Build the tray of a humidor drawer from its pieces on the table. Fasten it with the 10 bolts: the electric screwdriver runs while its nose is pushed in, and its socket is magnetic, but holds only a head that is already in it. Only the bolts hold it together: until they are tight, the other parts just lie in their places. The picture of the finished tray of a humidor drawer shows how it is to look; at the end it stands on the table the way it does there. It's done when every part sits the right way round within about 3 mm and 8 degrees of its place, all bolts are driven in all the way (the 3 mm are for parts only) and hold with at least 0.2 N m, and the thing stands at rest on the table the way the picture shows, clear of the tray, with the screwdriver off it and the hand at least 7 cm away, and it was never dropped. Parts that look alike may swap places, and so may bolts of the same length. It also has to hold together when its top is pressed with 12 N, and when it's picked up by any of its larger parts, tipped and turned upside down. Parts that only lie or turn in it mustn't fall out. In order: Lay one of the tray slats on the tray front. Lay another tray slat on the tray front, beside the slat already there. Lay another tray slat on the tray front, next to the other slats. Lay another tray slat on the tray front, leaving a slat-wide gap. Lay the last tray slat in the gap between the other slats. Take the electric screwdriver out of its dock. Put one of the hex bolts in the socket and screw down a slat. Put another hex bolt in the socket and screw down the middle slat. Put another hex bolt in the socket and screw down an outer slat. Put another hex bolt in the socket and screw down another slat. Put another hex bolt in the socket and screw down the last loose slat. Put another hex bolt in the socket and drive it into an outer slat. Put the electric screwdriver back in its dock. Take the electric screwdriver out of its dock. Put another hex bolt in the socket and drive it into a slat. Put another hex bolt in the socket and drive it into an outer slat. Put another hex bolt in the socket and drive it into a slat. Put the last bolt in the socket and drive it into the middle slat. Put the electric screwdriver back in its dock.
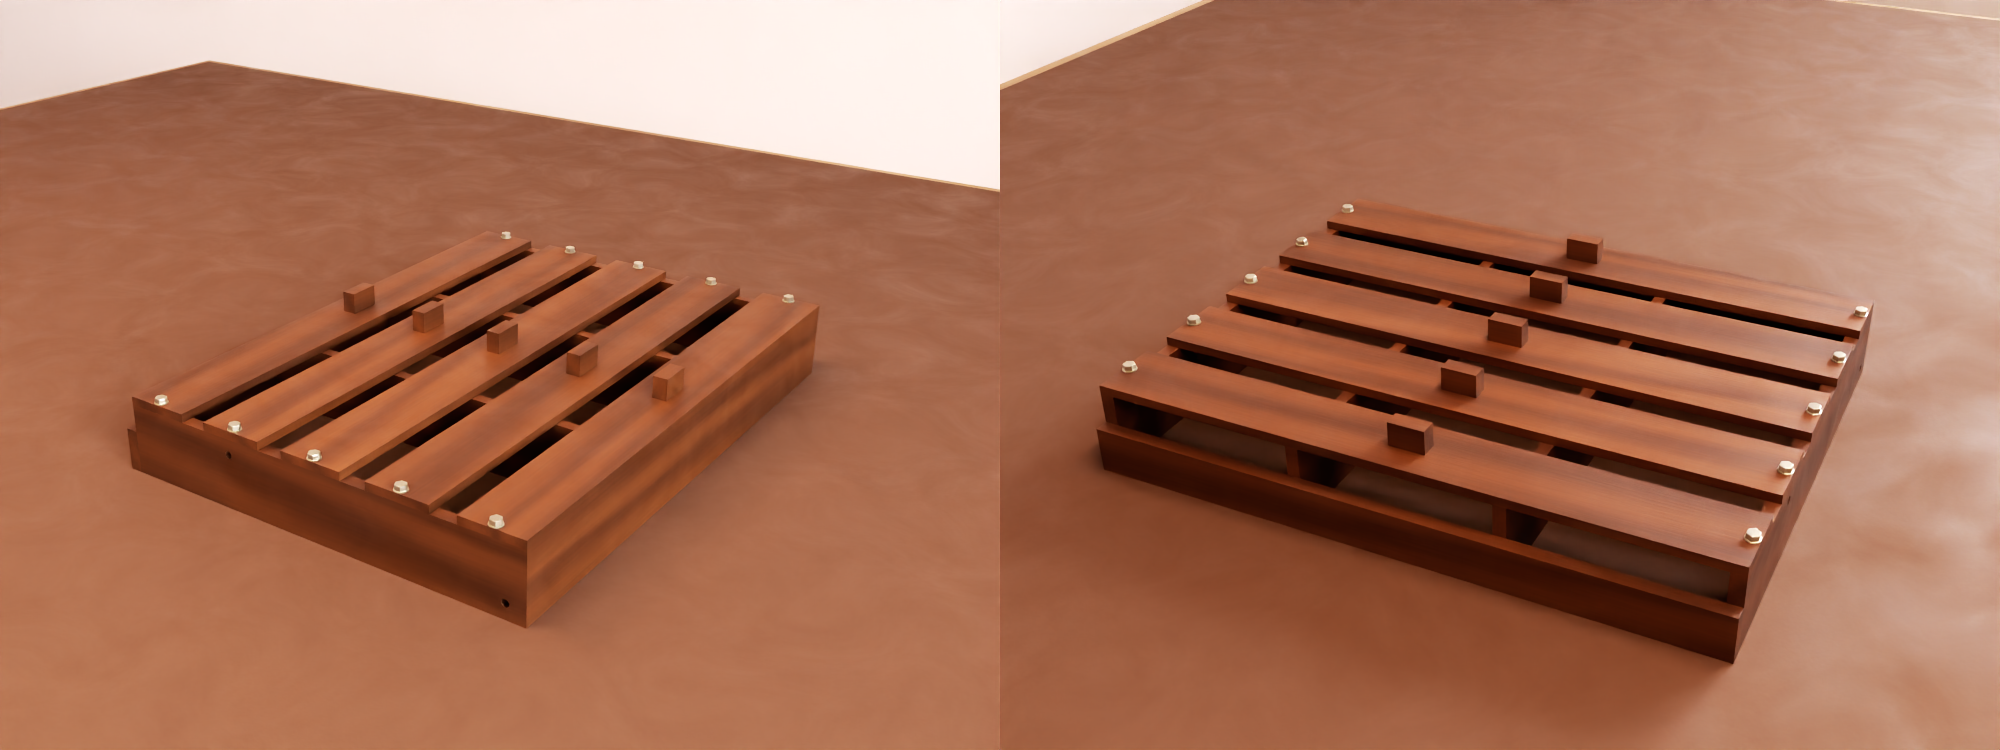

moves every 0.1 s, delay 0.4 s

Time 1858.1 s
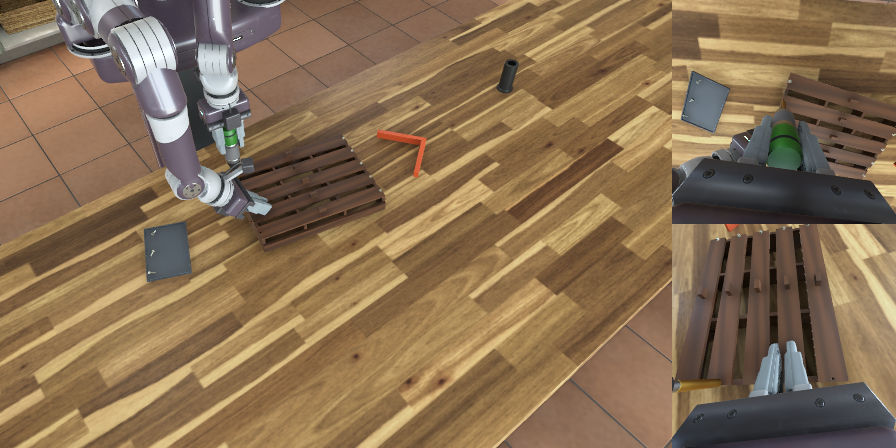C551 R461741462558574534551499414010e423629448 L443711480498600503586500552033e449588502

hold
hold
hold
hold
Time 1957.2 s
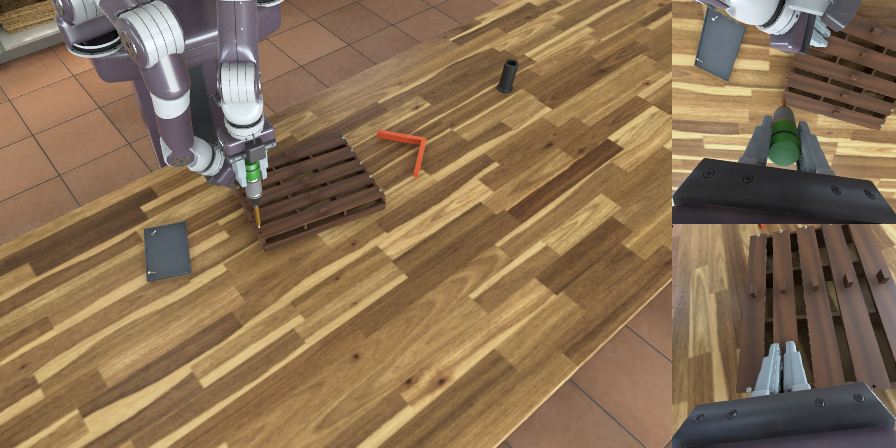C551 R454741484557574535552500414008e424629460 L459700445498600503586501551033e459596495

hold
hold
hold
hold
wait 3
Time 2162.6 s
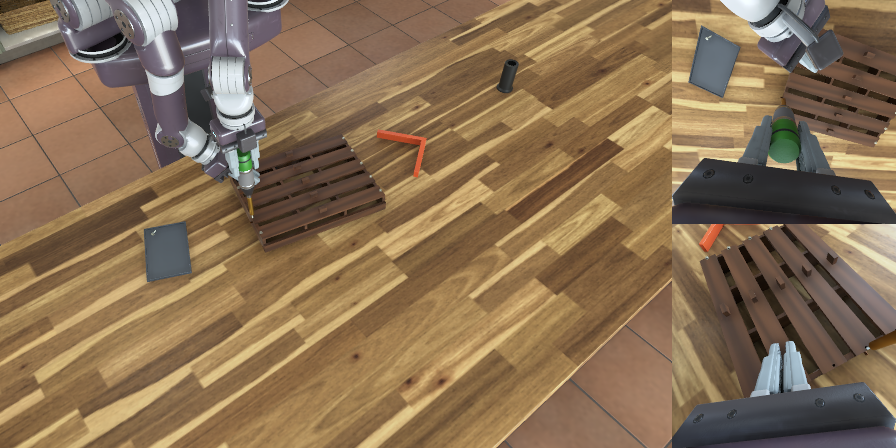C551 R454741483567574507511499401008e418629476 L454704456498600503585500552033e456594500

hold
hold
hold
hold
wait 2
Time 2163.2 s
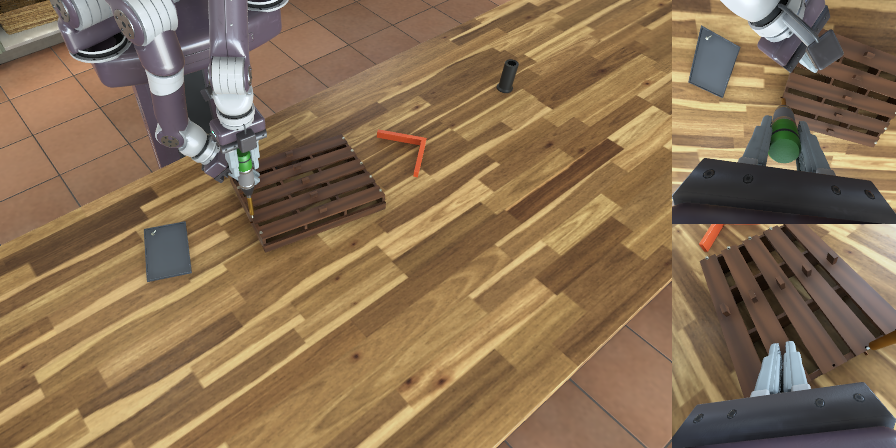C551 R454741483567574507511499401008e418629476 L454704456498600503585500552033e456594500

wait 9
L501500502
L501499502
hold
hold
L499498501
L499498501
L499498501
L499499500500500501500
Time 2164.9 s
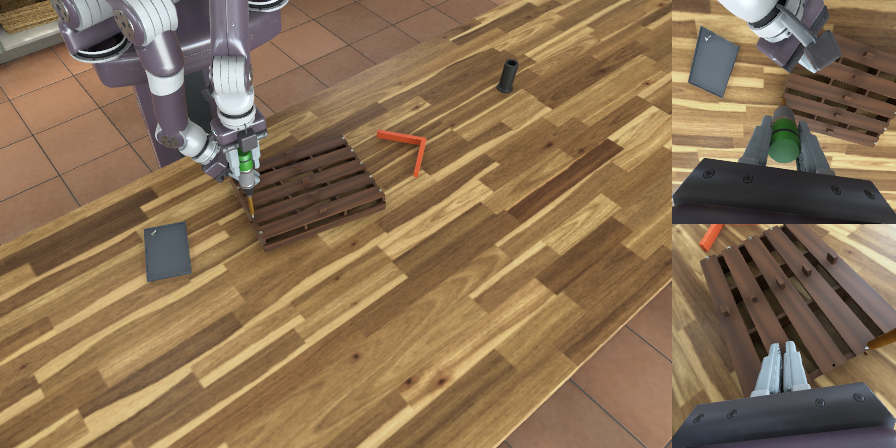C551 R454741483567574507511499401008e418629476 L454704456498600503585500552033e456594500

hold
L500499500
L500498500
L500498499
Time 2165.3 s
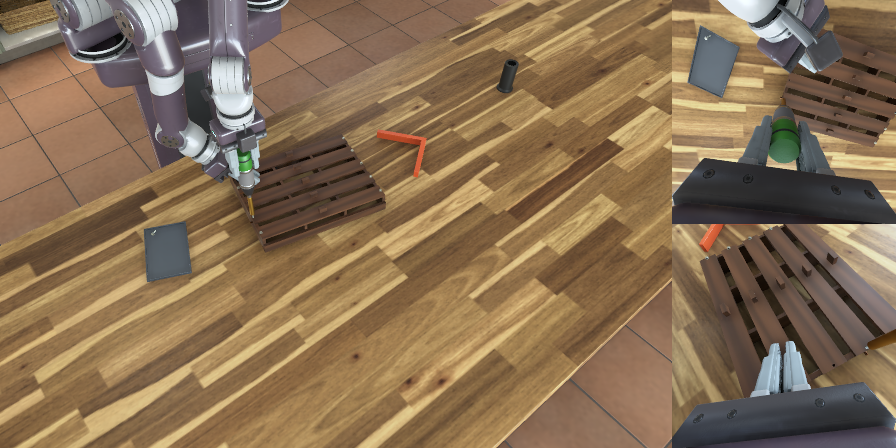C551 R454741483567574507511499401008e418629476 L454704456499600503585500552033e456594500

L501498499
hold
L502499501
hold
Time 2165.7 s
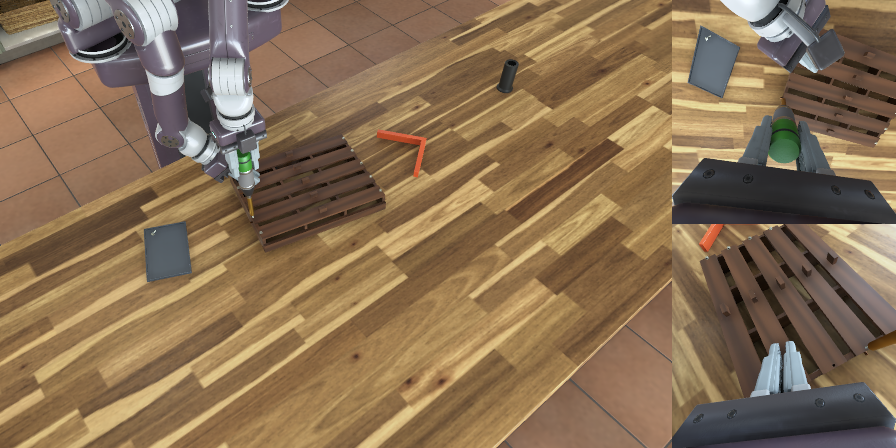C551 R454741483567574507511499401008e418629476 L454704456498600503585500552033e456594499

L501498502
L500498502
L500498503
hold
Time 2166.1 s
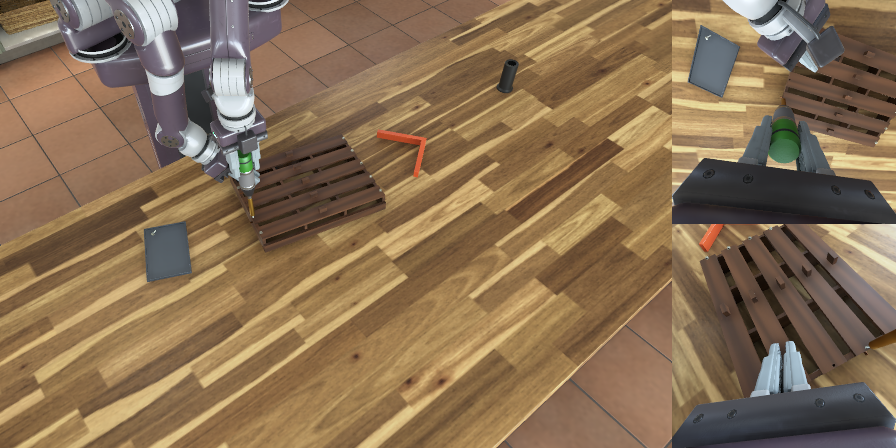C551 R454741483567574507511499401008e418629476 L455704456498600503585500552033e457594499

L499499502
L499499500
L499499500
hold
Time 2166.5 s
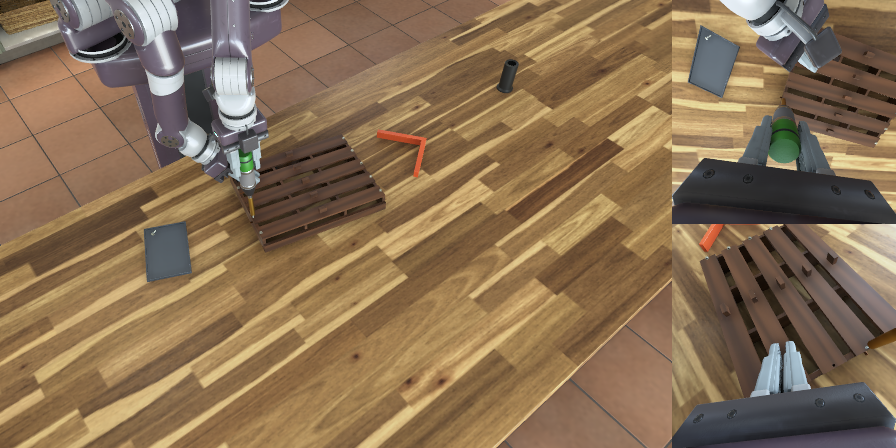C551 R454741483567574507511499401008e418629476 L455704456498600503585500552033e457594500

hold
hold
hold
hold
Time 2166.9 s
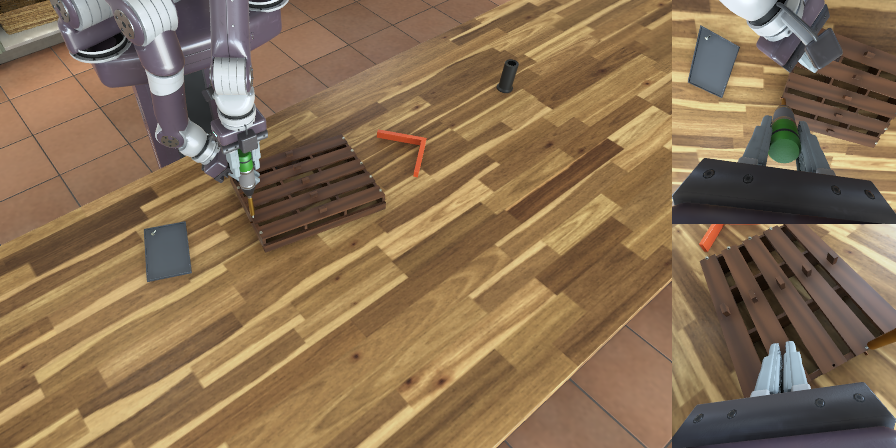C551 R454741483567574507511499401008e418629476 L454704456498600503585500552033e456594499

hold
hold
hold
hold
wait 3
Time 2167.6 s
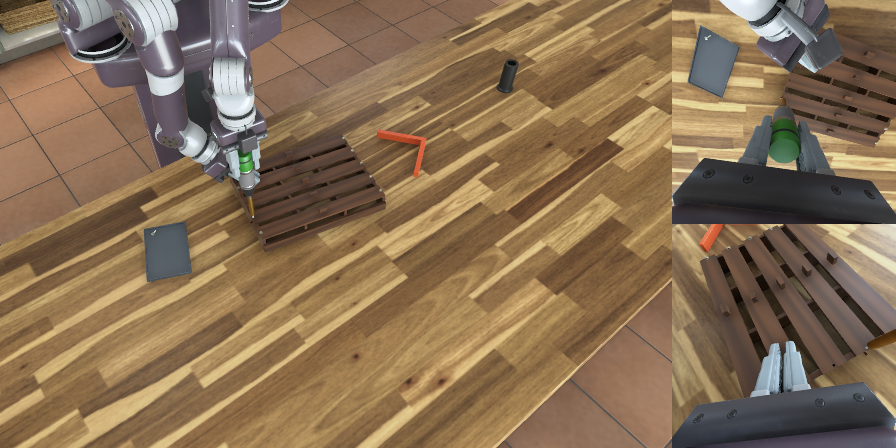C551 R454741483567574507511499401008e418629476 L454704456498600503585500552033e456594499

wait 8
L500499500
L500500500
L500500501
L500500502
L500500501
L500500501
hold
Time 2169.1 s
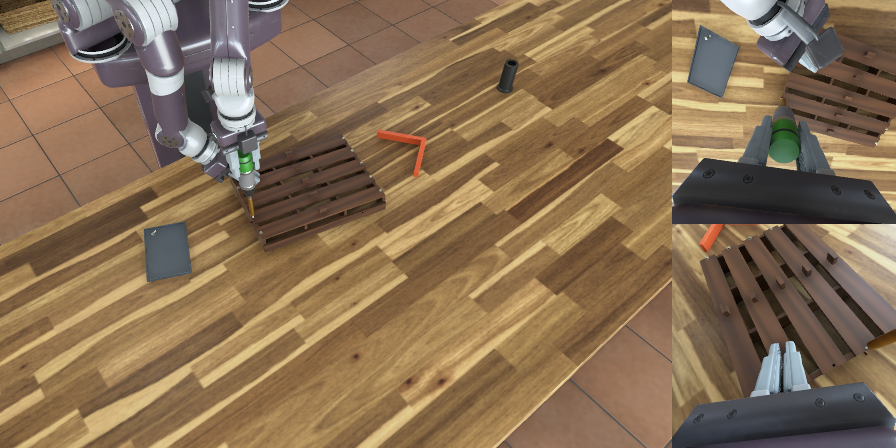C551 R454741483567574507511499401008e418629476 L454705456498600503585500552033e456595499

L499499501
hold
hold
hold
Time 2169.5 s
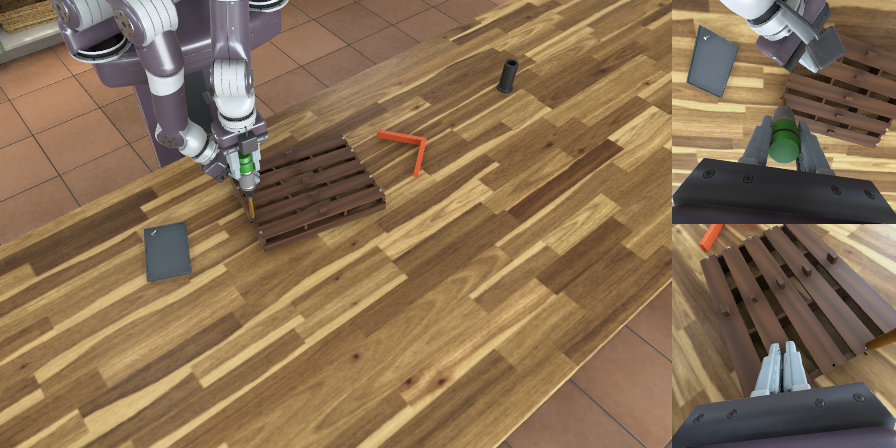C551 R454741483567574507511499401008e418629476 L454705456498600503585500552033e456595499

hold
hold
hold
hold
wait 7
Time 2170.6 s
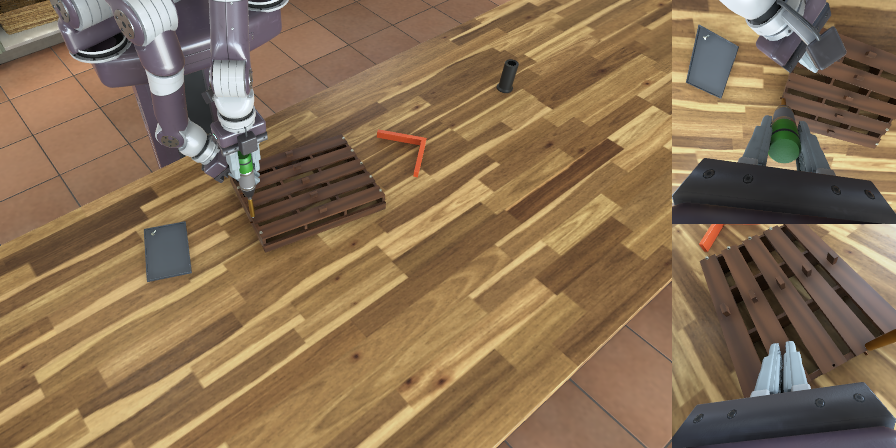C551 R454741483567574507511499401008e418629476 L454706456498600503585500552033e456595499

hold
hold
hold
hold
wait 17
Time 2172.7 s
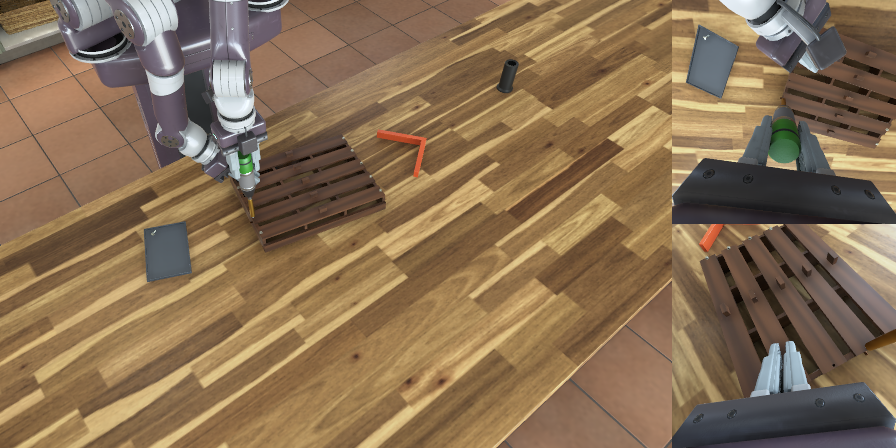C551 R454741483567574507511499401008e418629476 L454706456498600503585500552033e456595499

hold
hold
hold
hold
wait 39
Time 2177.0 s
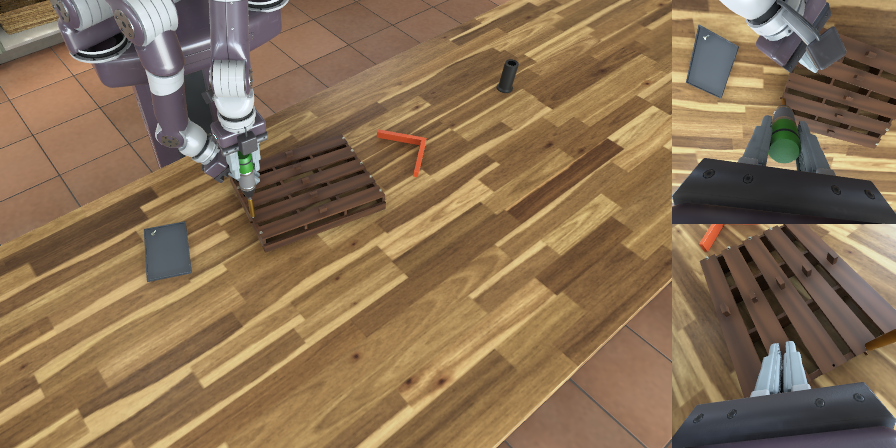C551 R454741483567574507511499401008e418629476 L454706456498600503585500552033e456595499

hold
hold
hold
hold
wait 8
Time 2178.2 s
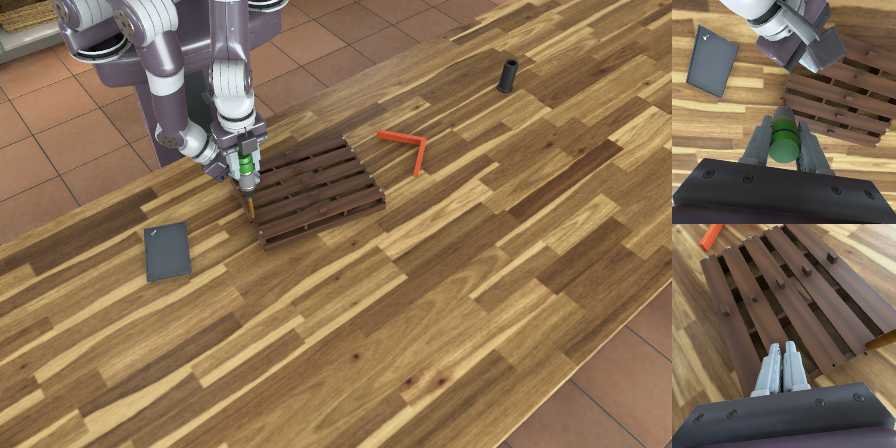C551 R454741483567574507511499401008e418629476 L454706456498600503585500552033e456595499

hold
hold
hold
hold
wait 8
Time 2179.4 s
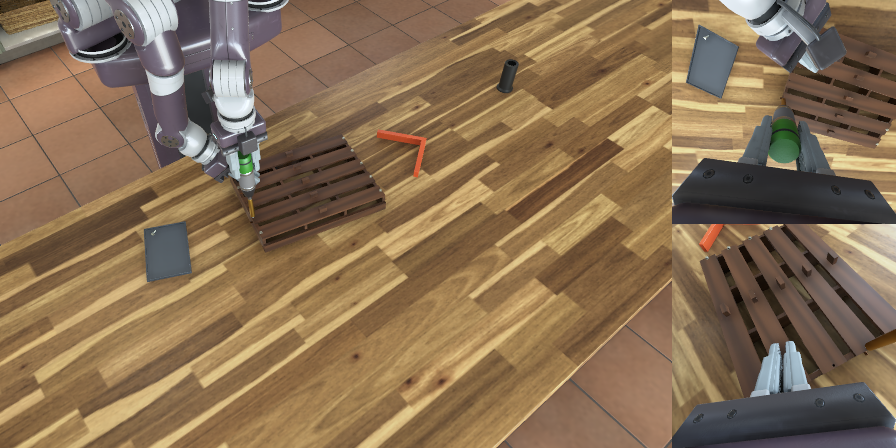C551 R454741483567574507511499401008e418629476 L454706456498600503585500552033e456595499

hold
hold
hold
hold
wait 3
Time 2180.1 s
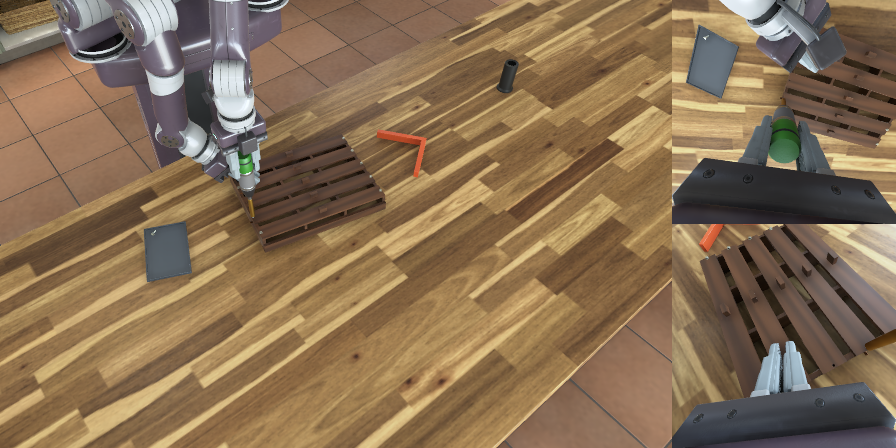C551 R454741483567574507511499401008e418629476 L454706456498600503585500552033e456595499

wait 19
L500500501
L500501501
L500502501
L500503500
L500503501
hold
hold
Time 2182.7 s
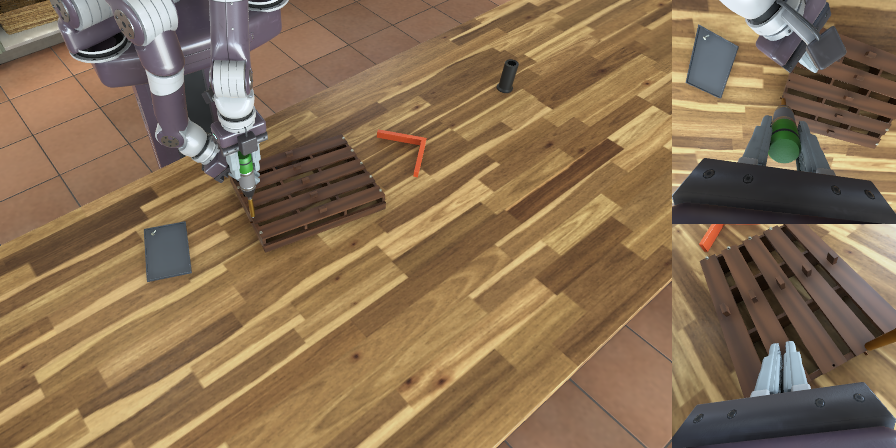C551 R454741483567574507511499401008e418629476 L454706456498600503585500552033e456595499

L499502501
hold
hold
hold
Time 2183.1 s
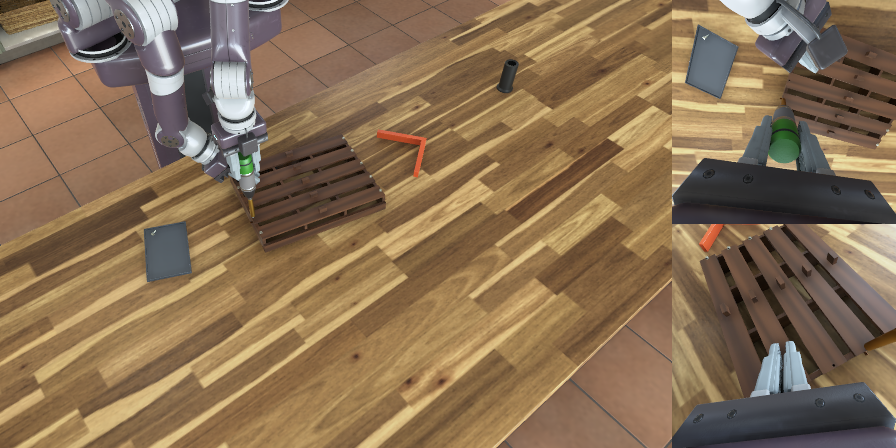C551 R454741483567574507511499401008e418629476 L454706456498600503585500552033e456595499

hold
hold
L499502501
hold
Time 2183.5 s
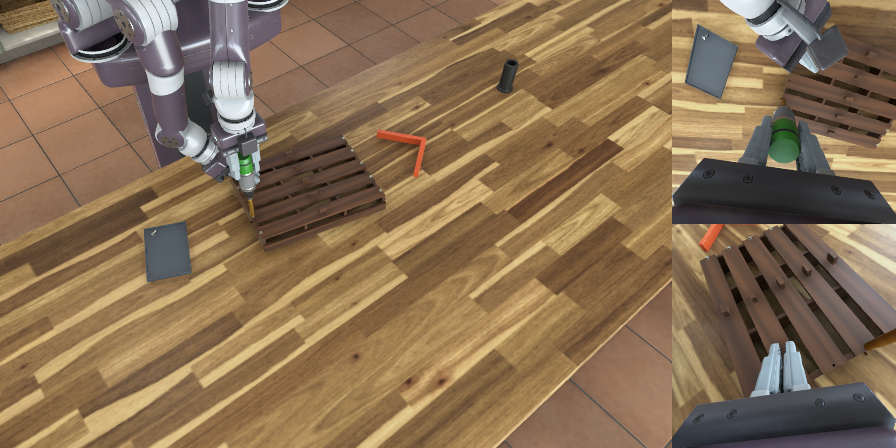C551 R454741483567574507511499401008e418629476 L454706456499600503585499552033e456595499

hold
hold
L499502501
hold
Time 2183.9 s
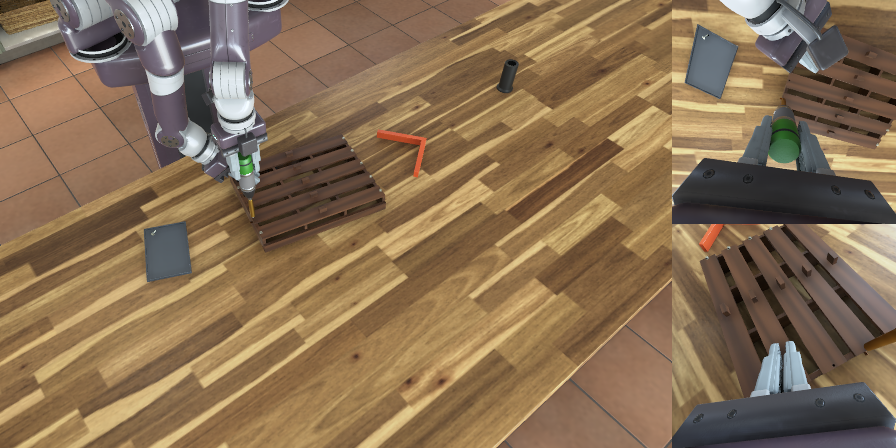C551 R454741483567574507511499401008e418629476 L454706456499600503585499552033e456596499

hold
hold
hold
L499502501
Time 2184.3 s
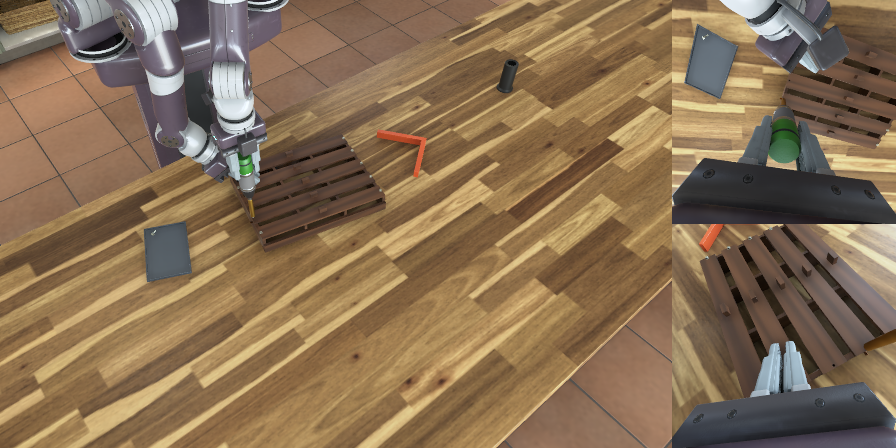C551 R454741483567574507511499401008e418629476 L454706456499600503585499552033e456596498

hold
hold
hold
L500502501
